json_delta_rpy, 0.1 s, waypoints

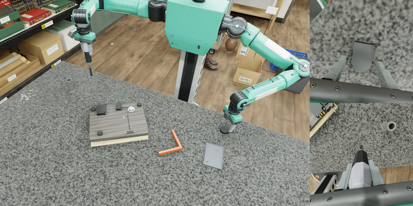R 476 -504 1063, 0 0 -100, 9 -100 0, 32. L 415 379 803, 0 1 -100, 76 66 0, 65. Base. Camera 1359 272 1751, -67 -25 -69, -40 91 6

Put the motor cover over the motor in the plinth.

{"right": {"position": {"x": 0.2, "y": -0.1, "z": 1.8}, "rotation": {"roll": -0.3, "pitch": -0.4, "yaw": 0.0}, "grip": 0.20}, "left": {"position": {"x": -0.8, "y": 2.4, "z": -8.4}, "rotation": {"roll": -0.2, "pitch": -0.2, "yaw": 0.3}}, "base": {"forward": 0.0, "left": 0.9, "turn_left": 0.0}}
